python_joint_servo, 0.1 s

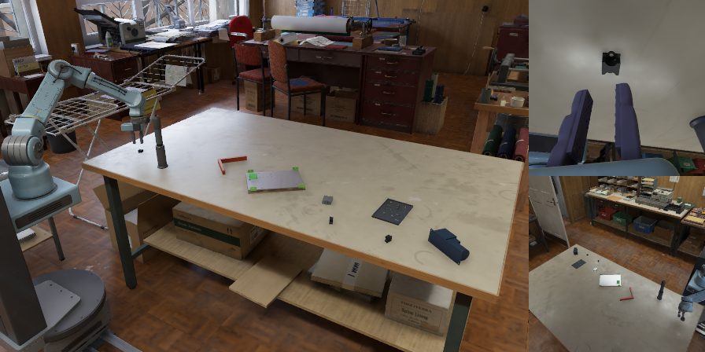R joints -32 56 -59 98 27 72 82, 572 -54 815, -11 -7 -99, 57 -82 0, 24. Torso joints 429. Base. Camera -687 -1577 1543, 75 49 -44, 54 -84 -2
arm.servo_j([-0.550, 0.980, -1.029, 1.717, 0.470, 1.251, 1.435])
arm.gripper.move(0.024)
torso.move(0.429)
base.move(0.000, 0.000, 0.000)

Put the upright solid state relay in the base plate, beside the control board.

arm.servo_j([-0.543, 0.979, -1.045, 1.741, 0.549, 1.249, 1.504])
